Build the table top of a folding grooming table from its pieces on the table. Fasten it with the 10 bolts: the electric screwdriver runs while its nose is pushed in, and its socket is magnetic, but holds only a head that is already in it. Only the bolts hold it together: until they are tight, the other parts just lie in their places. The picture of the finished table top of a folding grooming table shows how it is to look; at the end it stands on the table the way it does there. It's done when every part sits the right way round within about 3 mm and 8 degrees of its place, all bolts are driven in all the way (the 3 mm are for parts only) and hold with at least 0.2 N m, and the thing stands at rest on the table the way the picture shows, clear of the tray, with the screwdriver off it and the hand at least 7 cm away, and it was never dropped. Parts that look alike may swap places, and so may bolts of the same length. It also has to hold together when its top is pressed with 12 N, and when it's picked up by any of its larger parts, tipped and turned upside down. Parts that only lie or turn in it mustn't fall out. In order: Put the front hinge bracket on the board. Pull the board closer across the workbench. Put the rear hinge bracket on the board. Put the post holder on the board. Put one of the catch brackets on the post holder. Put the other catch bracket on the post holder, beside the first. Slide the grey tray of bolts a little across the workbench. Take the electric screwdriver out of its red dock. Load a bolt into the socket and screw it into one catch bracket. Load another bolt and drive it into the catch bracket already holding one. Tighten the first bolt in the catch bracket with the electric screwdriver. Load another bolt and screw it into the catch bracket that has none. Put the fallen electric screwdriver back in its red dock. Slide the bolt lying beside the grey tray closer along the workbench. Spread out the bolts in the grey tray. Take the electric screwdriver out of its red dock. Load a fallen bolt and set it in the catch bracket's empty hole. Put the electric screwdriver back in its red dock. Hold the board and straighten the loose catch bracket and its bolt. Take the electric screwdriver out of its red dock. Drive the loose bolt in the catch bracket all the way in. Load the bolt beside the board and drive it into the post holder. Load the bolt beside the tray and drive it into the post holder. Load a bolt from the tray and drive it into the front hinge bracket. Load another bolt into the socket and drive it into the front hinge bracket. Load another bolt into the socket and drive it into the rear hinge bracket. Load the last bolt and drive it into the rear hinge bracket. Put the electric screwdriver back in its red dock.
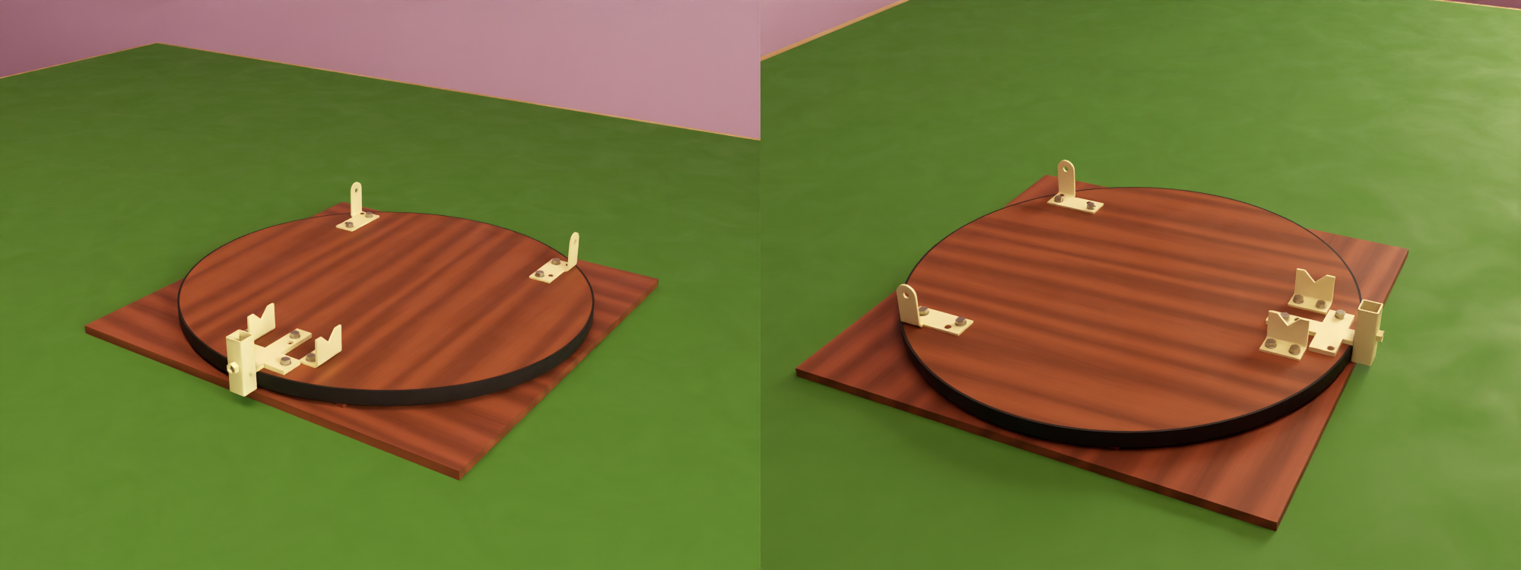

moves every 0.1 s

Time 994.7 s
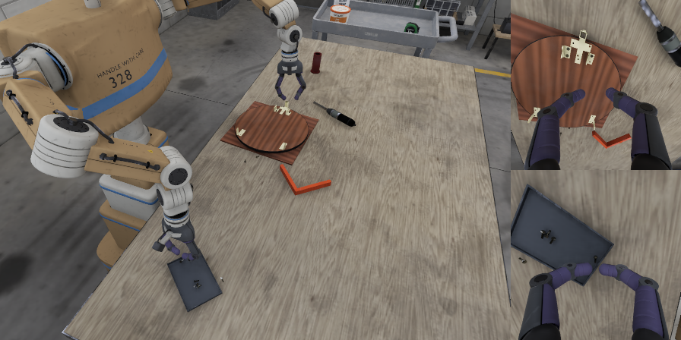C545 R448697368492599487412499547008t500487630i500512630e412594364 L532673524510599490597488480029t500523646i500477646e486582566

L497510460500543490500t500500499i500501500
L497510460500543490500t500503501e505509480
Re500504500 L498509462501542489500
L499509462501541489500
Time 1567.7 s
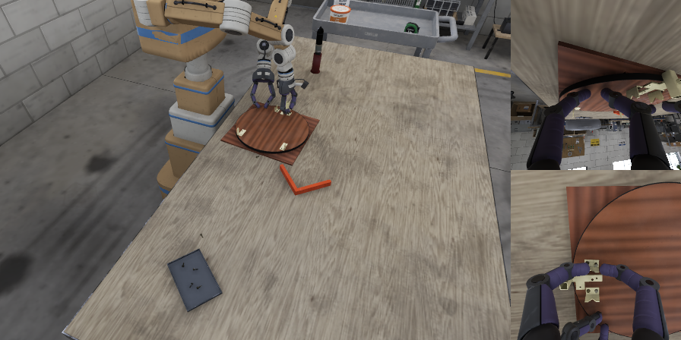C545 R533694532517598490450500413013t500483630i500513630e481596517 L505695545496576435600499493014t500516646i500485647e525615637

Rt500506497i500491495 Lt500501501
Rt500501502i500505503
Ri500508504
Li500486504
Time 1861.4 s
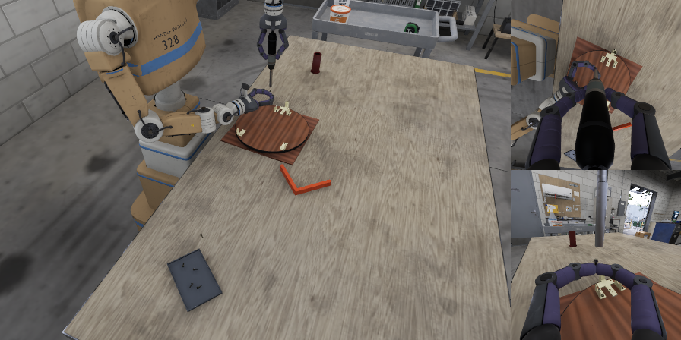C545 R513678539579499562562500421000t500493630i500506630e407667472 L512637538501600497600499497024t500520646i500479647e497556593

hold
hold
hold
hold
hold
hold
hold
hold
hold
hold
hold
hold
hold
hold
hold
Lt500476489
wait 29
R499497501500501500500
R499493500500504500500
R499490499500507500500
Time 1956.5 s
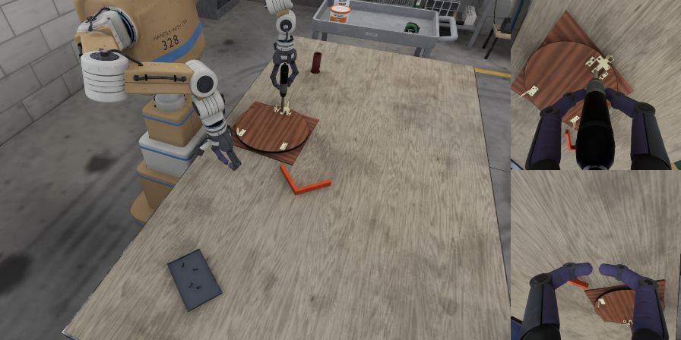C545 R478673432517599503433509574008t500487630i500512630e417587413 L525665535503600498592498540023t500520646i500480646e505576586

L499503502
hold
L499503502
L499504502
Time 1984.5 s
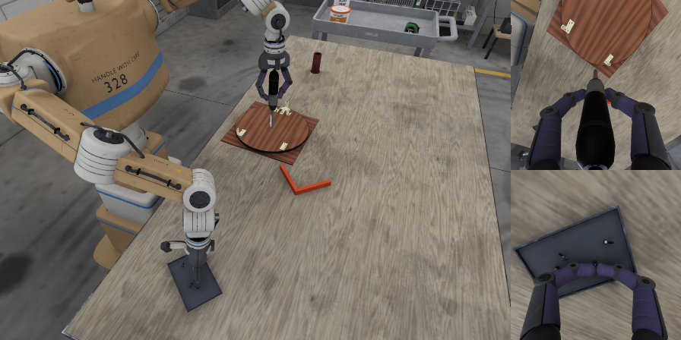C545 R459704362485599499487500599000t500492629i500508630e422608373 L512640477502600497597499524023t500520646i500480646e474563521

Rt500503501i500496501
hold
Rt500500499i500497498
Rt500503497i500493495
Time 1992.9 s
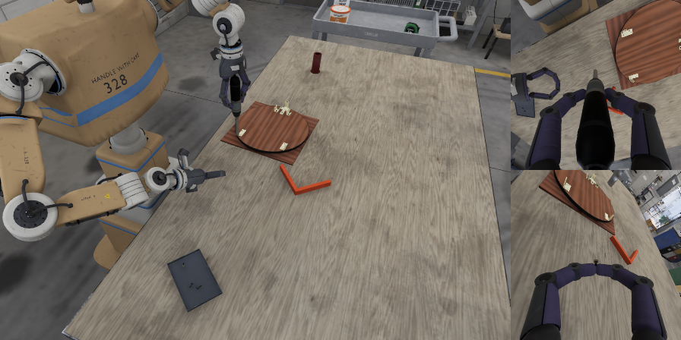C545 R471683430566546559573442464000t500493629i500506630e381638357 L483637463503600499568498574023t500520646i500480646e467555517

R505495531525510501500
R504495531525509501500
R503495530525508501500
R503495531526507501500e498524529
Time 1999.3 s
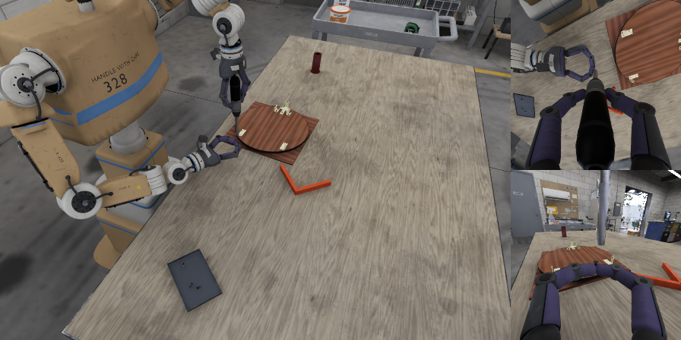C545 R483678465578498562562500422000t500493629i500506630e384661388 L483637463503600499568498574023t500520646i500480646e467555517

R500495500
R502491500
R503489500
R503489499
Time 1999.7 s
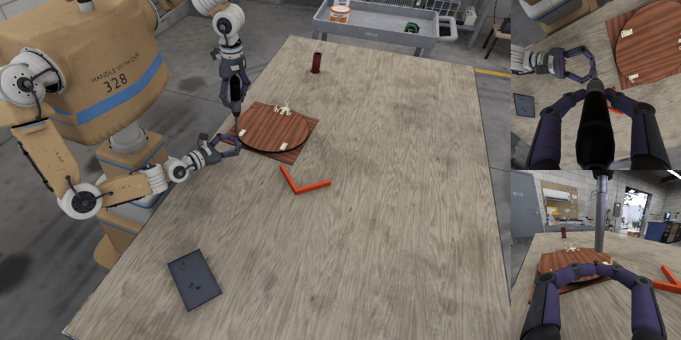C545 R483676464578498562562500422000t500493629i500506630e385661387 L483637463503600499568498574023t500520646i500480646e467555517

R501491499
R500493500
R500495501
R500496501500501500500
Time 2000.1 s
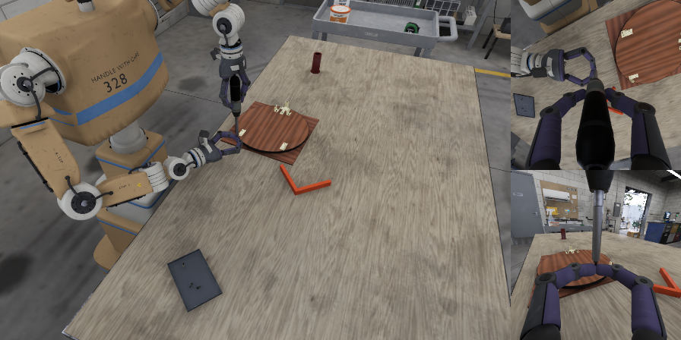C545 R484673464578498562562500422000t500493629i500506630e386660387 L483637463503600499568498574023t500520646i500480646e467555517

R500497502500506500500
R499498502500510500500e494508512
R498498501500503500500
R499498500500492500500
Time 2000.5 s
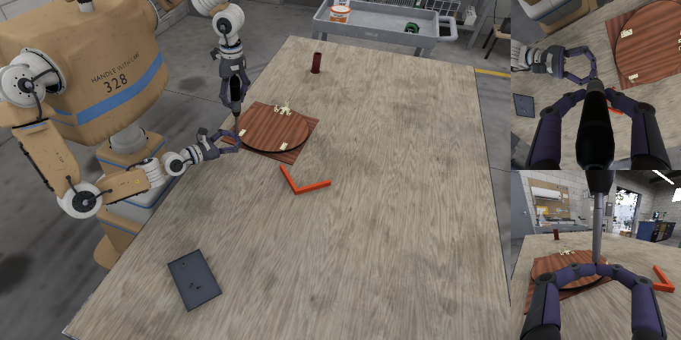C545 R484672464583498556556500417000t500493629i500506630e384662389 L483637464503600499568498574023t500520646i500480646e467555517

R500499499500487500500
R500499499500486500500
R499499500499496500500
R499499501499507500500
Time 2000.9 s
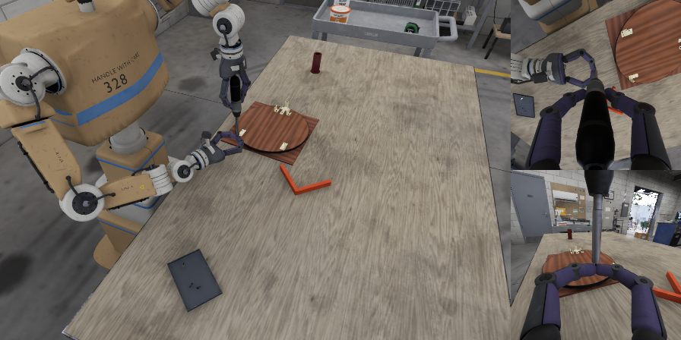C545 R484672464574498567567500426000t500493629i500506630e388658384 L483637463503600499568498574023t500520646i500480646e467555517

R498499502500508500500
hold
hold
R500500500
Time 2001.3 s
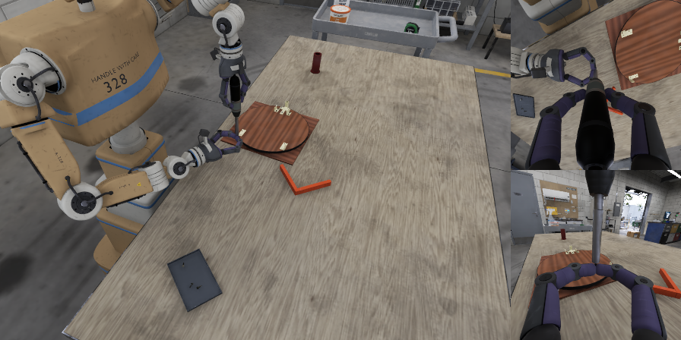C545 R484672464578498562562500422000t500493629i500506630e386660386 L483637463503600499568498574023t500520646i500480646e467555517

hold
hold
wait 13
R499498501
Ri500490493
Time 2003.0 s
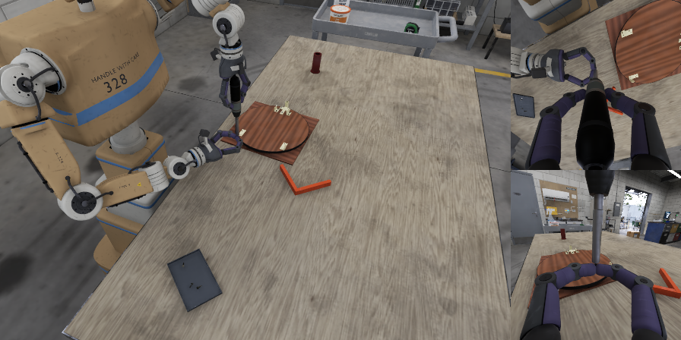C545 R484672464578498562562500422000t500493629i500506630e386660386 L483637463503600499568498574023t500520646i500480646e467555517

Rt500502499i500496497
Rt500499500i500501500
Rt500497500i500503500
Rt500495500i500505500
Rt500492501i500508501
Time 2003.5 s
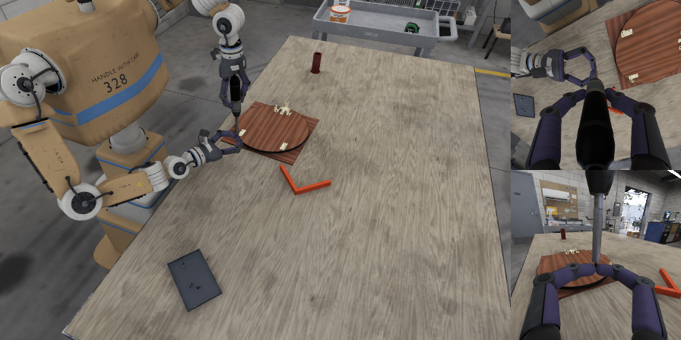C545 R484672464578498562562500422000t500491629i500507629e386660386 L483637463503600499568498574023t500520646i500480646e467555517

Ri500507501
hold
hold
hold
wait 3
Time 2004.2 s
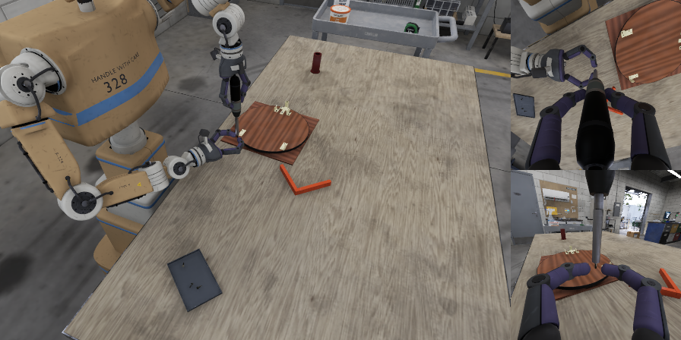C545 R484672464578498562562500422014t500484630i500515631e386660386 L483637463503600499568498574023t500520646i500480646e467555517

hold
hold
hold
hold
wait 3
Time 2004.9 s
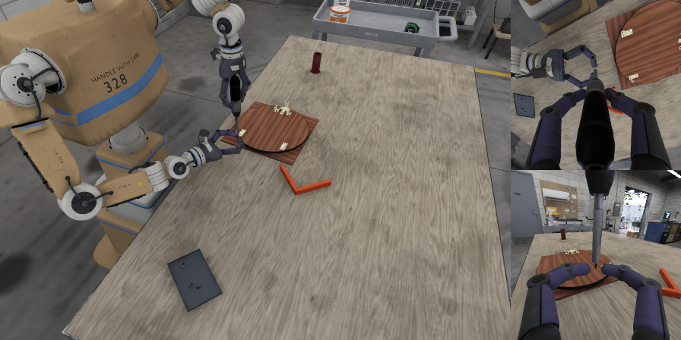C545 R484672464578498562562500422014t500484630i500515631e386660386 L483637463503600499568498574023t500520646i500480646e467555517

hold
hold
hold
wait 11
R498498499
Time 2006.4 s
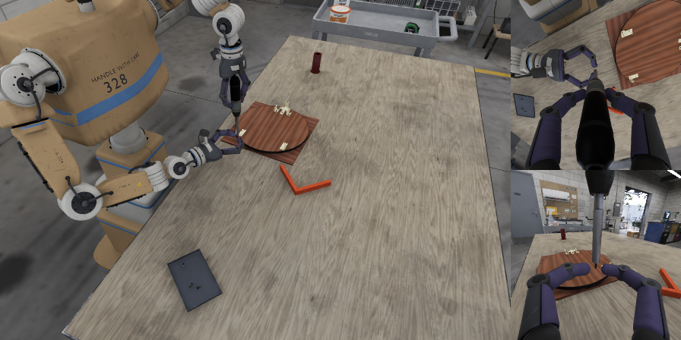C545 R484672464578498562562500422014t500484630i500515631e386660386 L483637463503600499568498574023t500520646i500480646e467555517

R495498496
R490499492498499499500 L499500504
R485499487496498497500 L499502508500502500500
R483501482491496495500t500502500i500499500 L500505514500504500500
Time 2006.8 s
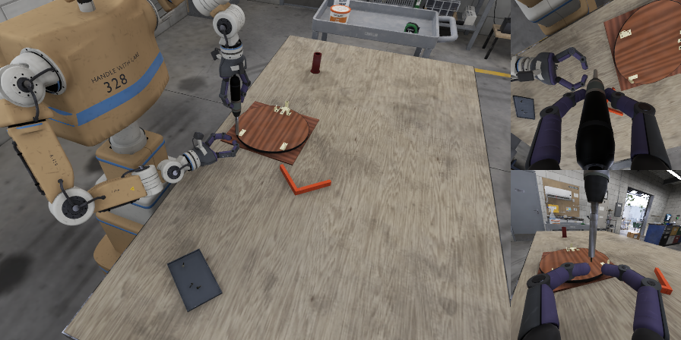C545 R480672459577499564564495423014t500484630i500515631e383659382 L483638465503600499569498572023t500520646i500480646e468555519

R484502478484493491500t500504499i500495498e498481468 L502511524500507500500
R487502474477489486500t500507497i500490495 L503516534500509500500
R490504471471486483500t500508495i500488493 L503518541500511500500
R490506470467483481500t500506497i500491496 L503519544500513500500
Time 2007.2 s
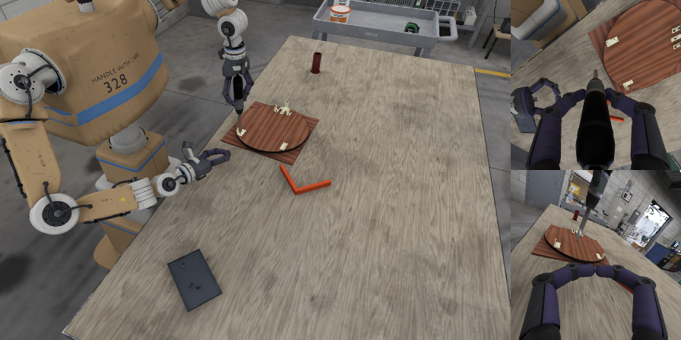C545 R474674447566509574569455444000t500492626i500506626e383649367 L485646480504600498579498561023t500520646i500480646e474557532

R490507469466482479500t500496503i500506504 L503520545500513500500
R490507468466481478500i500507505 L502520546500513500500e508509538
R490506470468480478500 L502517542500512500500
R491506470468479478500 L503515536500510500500
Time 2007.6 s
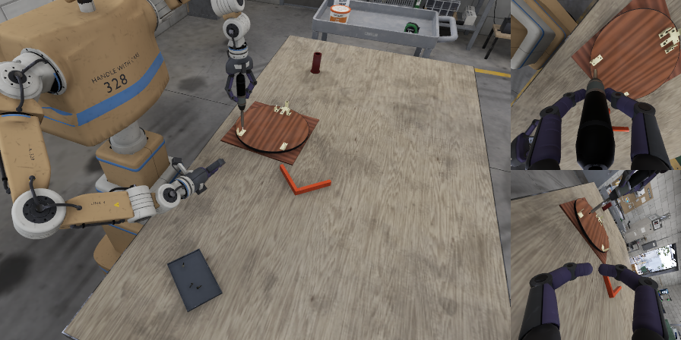C545 R470678434551529581555417495008t500487630i500512630e386635356 L486655499503600497589498545023t500520646i500480646e477561549

R492505471469478479500 L502511525501507500500
R492505470469477479500 L501506516501504500500
R491505469470477480500 L500501506
R490505469470475480500e514466494 L499499502
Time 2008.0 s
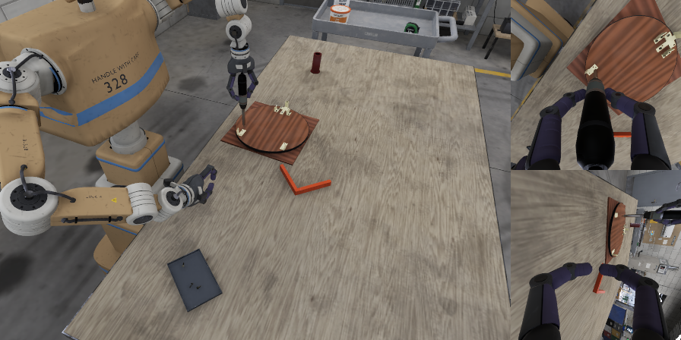C545 R467681423538548579525412541008t500487630i500512630e389622351 L486658505503600498591498540023t500520646i500480646e478564555

R491505468470473480500
R492506468470473481500
R491506469471472483500
R490506469472471485500
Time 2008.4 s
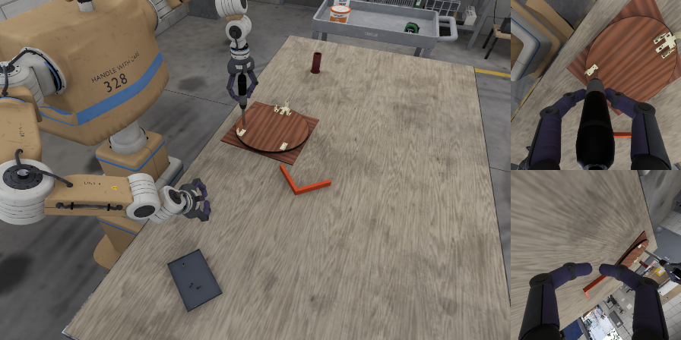C545 R463685407525573564472442577008t500487630i500512630e394609349 L486658505503600498591498540023t500520646i500480646e478564555

R490507469472470487500
R490507470472468488500
R490507470472467489500
R489508469472466491500e517477509
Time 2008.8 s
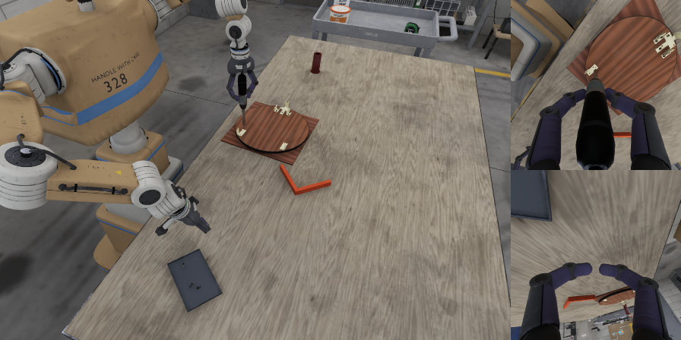C545 R458689393516590540429482568008t500487630i500512630e398599351 L486658505503600498591498541023t500520646i500480646e478564555

R489508468473466494500
R489508468474466497500
R489508468475466500500e517494511
R489508467476467502500e515501510 Le499500499
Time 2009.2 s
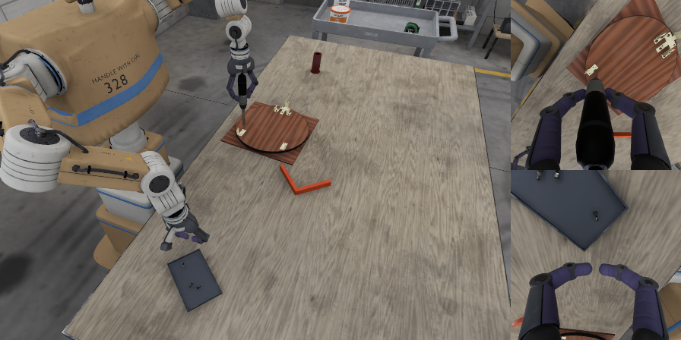C545 R454694380508599514405503532008t500487630i500512630e404593354 L486658505503600498591498540023t500520646i500480646e478564555

R489507470478470504500e514504510
R492505474481473504500e513506509 Le501498498
R493506480486480504500e509511506
R496502488491487503500
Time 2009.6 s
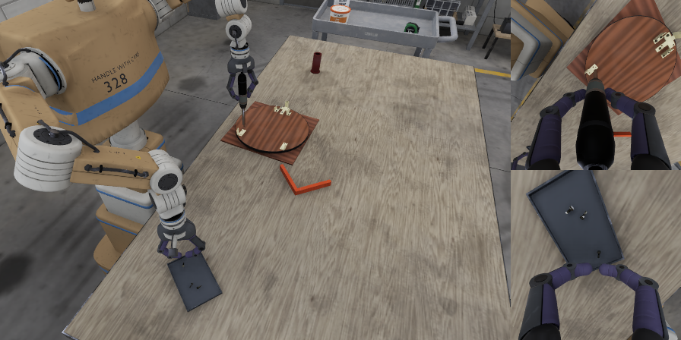C545 R450697367502599488400501491008t500487630i500512630e408595357 L486658505503600498591498541023t500520646i500480646e478563555

R497502495
hold
R499498501499500500500
hold
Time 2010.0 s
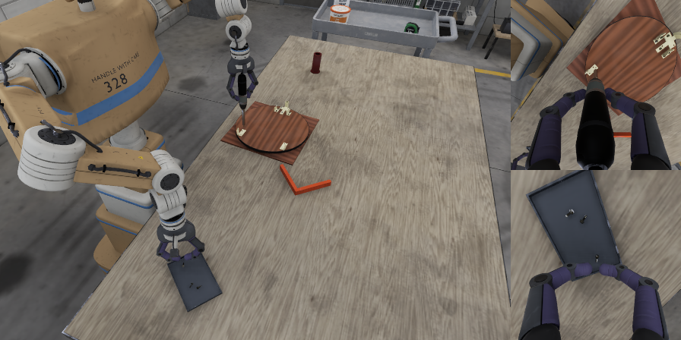C545 R450697366501599485401500488008t500487630i500512630e409595358 L486658505503600498591498541023t500520646i500480646e478564555

R499499501
hold
hold
hold
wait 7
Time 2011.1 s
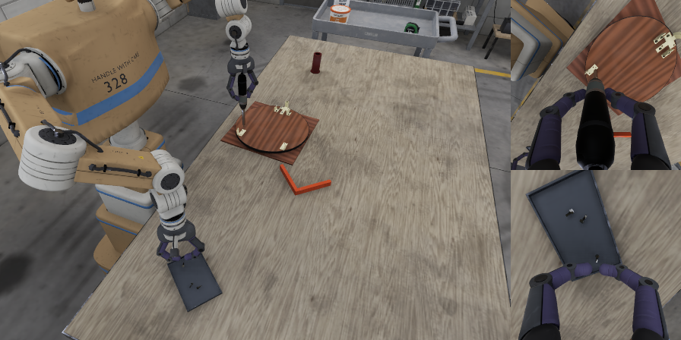C545 R450698366501599485401500488008t500487630i500512630e409595358 L486658505503600498591498541023t500520646i500480646e478563555

hold
hold
hold
hold
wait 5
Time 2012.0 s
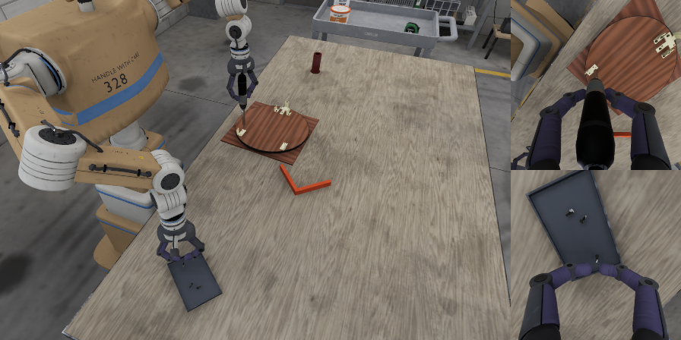C545 R450698366501599485401500488008t500487630i500512630e409595358 L486658505503600498591498541023t500520646i500480646e478563555

hold
hold
hold
hold
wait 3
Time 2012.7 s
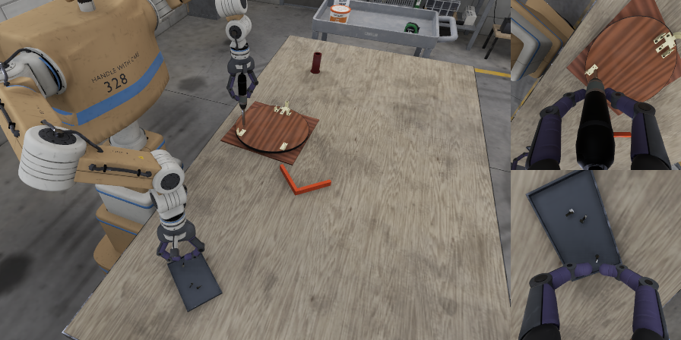C545 R450698366501599485401500488008t500487630i500512630e409595358 L486658505503600498591498541023t500520646i500480646e478563555

hold
hold
hold
hold
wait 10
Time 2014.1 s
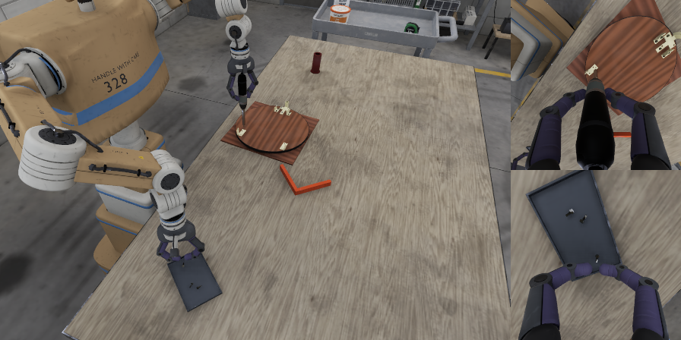C545 R450698366501599485401500488008t500487630i500512630e409595358 L486658505503600498591498541023t500520646i500480646e478563555

hold
hold
hold
hold
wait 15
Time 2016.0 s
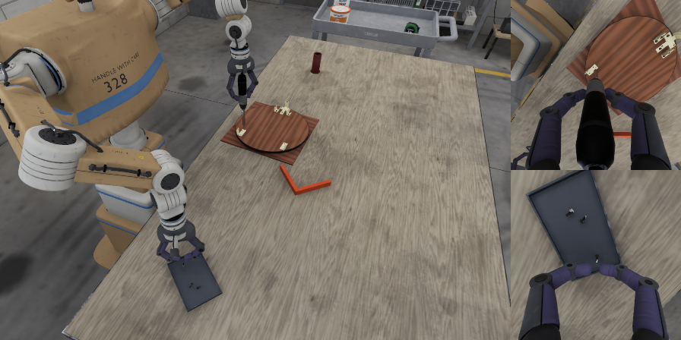C545 R450698366501599485401500488008t500487630i500512630e409595358 L486658505503600498591498541023t500520646i500480646e478563555

hold
hold
hold
hold
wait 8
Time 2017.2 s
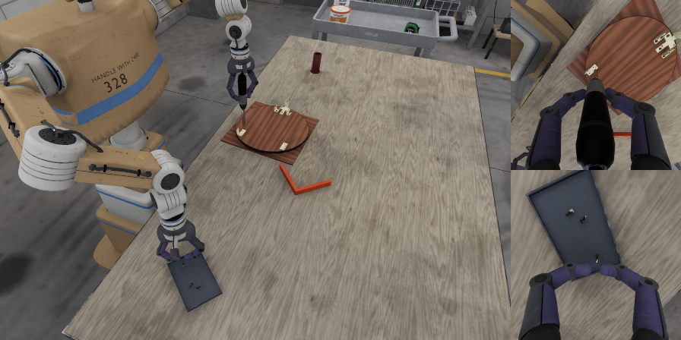C545 R450698366501599485401500488008t500487630i500512630e409595358 L486658505503600498591498541023t500520646i500480646e478563555

hold
hold
hold
hold
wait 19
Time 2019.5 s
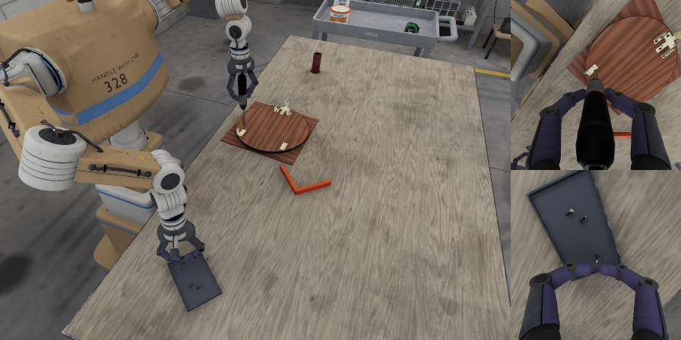C545 R450698366501599485401500488008t500487630i500512630e409595358 L486658505503600498591498541023t500520646i500480646e478563555

L499500501
L500508502
L500514502
L499511502
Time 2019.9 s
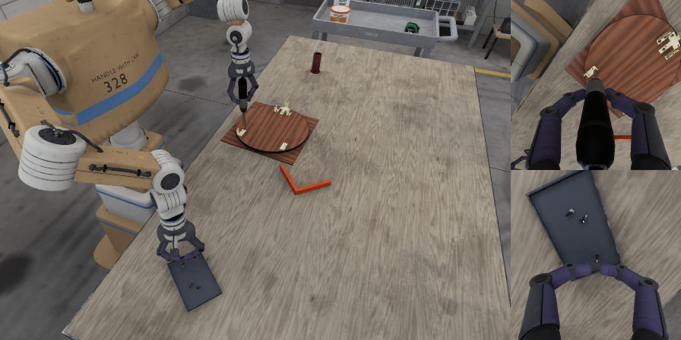C545 R450698366501599485401500488008t500487630i500512630e409595358 L487663505503600498591498540023t500520646i500480646e479566555

L499504501
L499501501
L499500501
hold
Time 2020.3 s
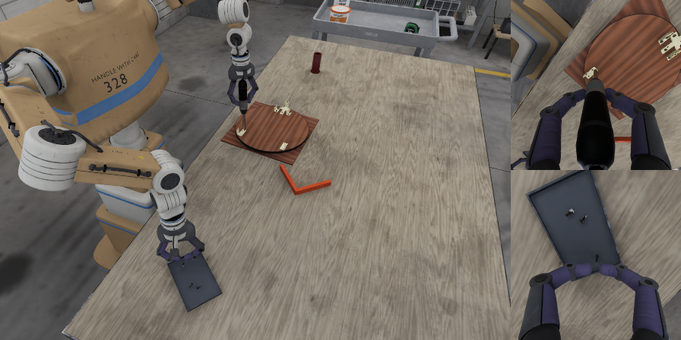C545 R450698366501599485401500488008t500487630i500512630e409595358 L487664505503600498591498540023t500520646i500480646e480567555

hold
L499498500
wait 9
L499498501
L500499501
L500500501
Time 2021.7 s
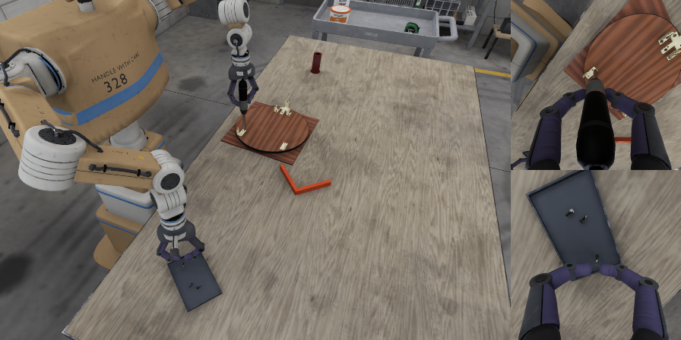C545 R450698366501599485401500488008t500487630i500512630e409595358 L487665505503600498591498540023t500520646i500480646e480568555

L499502501i500535481
L499502501
L499503501
L499504501
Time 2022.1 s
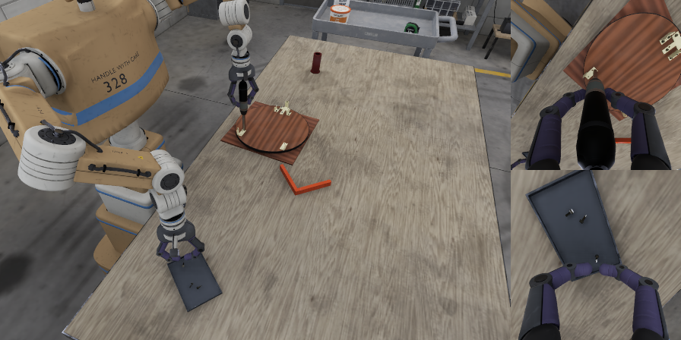C545 R449698366501599485401500488008t500487630i500512630e409595358 L487666505503600498591498541023t500520646i500480646e480568554

L499503501
L498503501i500535482
L498503501
L499504501
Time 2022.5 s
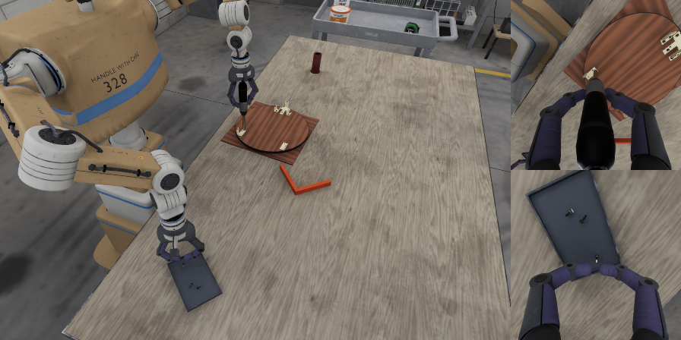C545 R450698366501599485401500488008t500487630i500512630e409596358 L487666505503600498591498541023t500520646i500480646e481569554

hold
L499504502
hold
L498505502
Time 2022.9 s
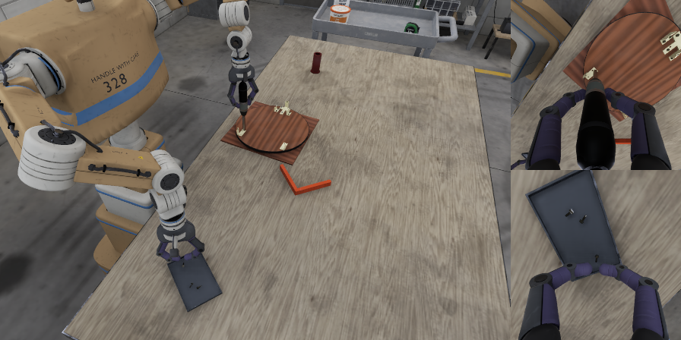C545 R449698366501599485401500488008t500487630i500512630e409596358 L487666505503600498591498541023t500519645i500480646e481569554

hold
L499505502
hold
L499506502t500477490
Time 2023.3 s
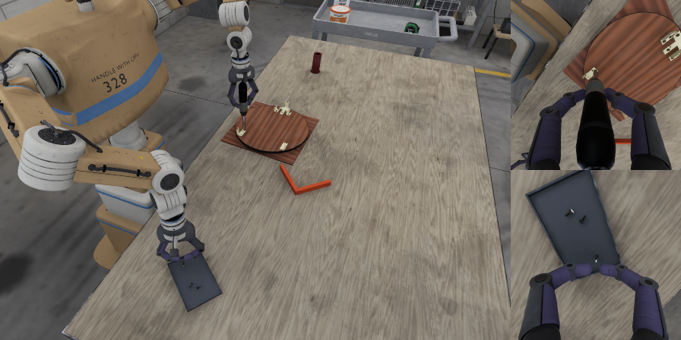C545 R449698366501599485401500488008t500487630i500512630e409596358 L487667505503600498591498541023t500519645i500480646e481569554

hold
L498506502t500476489
hold
L499506502
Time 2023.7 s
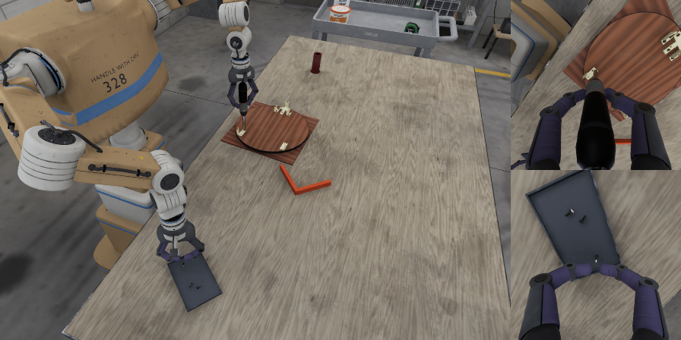C545 R449698366501599485401500488008t500487630i500512630e409596358 L487667505503600498591498541023t500519645i500480646e481569554

L499507502
hold
hold
hold
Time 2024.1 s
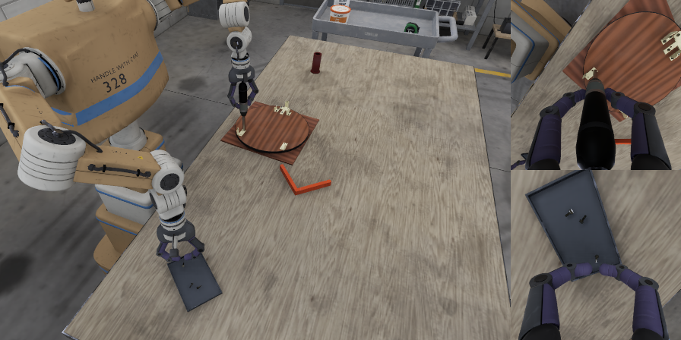C545 R449698366501599485401500488008t500487630i500512630e409596358 L487667505503600498591498541023t500519645i500480646e481569554

L499507502
hold
L498508502
hold
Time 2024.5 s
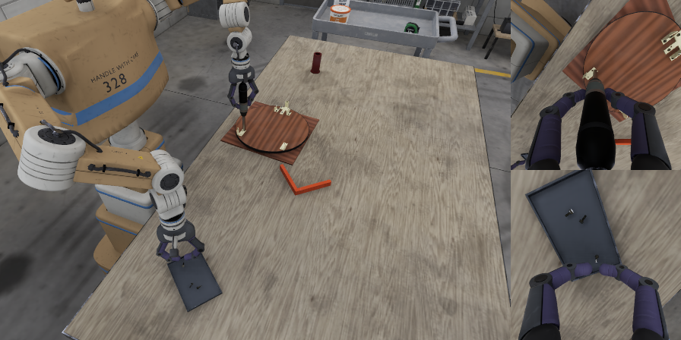C545 R449698366501599485401500488008t500487630i500512630e409596358 L487667505503600498591498541023t500519645i500480646e481569554

hold
hold
hold
hold
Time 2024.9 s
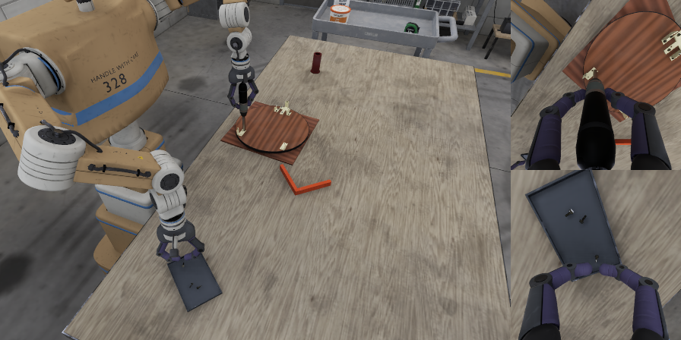C545 R449698366501599485401500488008t500487630i500512630e409596358 L487667505503600498591498541023t500519645i500480646e481570554

hold
hold
hold
hold
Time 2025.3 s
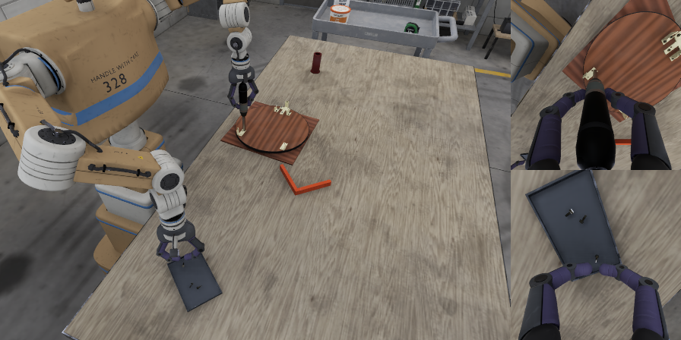C545 R449698366501599485401500488008t500487630i500512630e409596358 L487667505503600498591498541023t500519645i500480646e481570554

hold
hold
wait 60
R499501501500501500500
R499504500500504500500
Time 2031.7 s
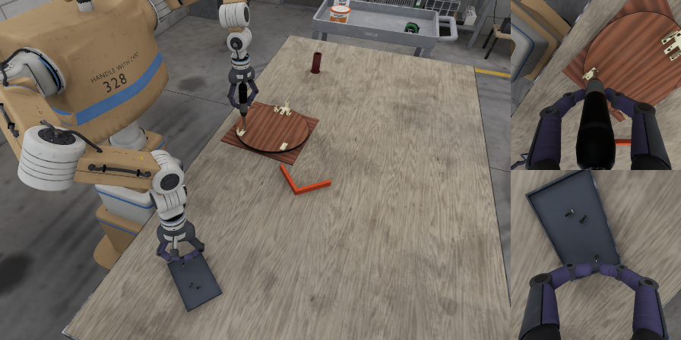C545 R449698366501599485401500488008t500487630i500512630e409596358 L487667505503600498591498541023t500519645i500480646e481570554

R498507500500505500500
R498509500500505499500
R499508499500504499500
R499505500
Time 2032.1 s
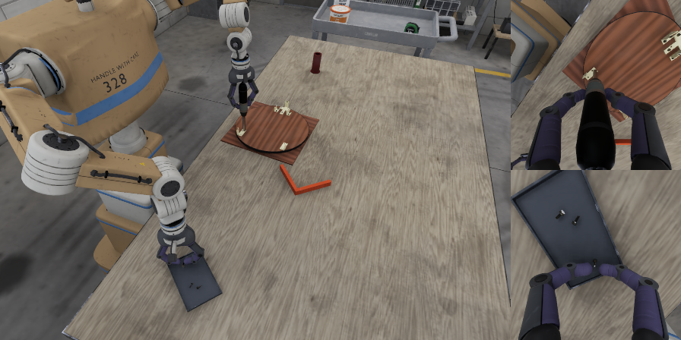C545 R449702365501599486400500496008t500487630i500512630e409599358 L487667505503600498591498541023t500519645i500480646e481570554

R500503501499501500500
R500502501
R499501501500500500500
hold
